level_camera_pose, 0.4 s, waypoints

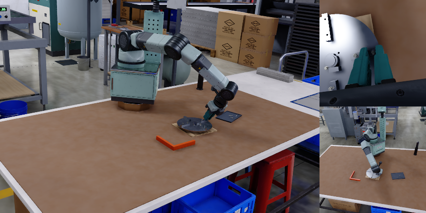R 299 686 1749, -31 82 48, 84 0 55, 12. Camera 739, 2 35 94, 100 -7 0
R575672687469582548584500555012

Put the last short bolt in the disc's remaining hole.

R573671690470583546583500555012
